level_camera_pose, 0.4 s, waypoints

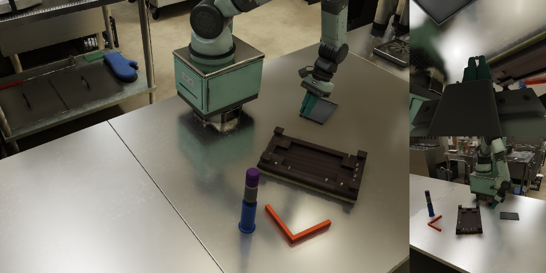R 355 805 1080, -30 92 -24, 58 -3 -82, 6. Camera 882, 0 65 76, 100 0 0
R589701520470592476558497418006

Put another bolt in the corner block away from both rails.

R586701516476597493518497402000
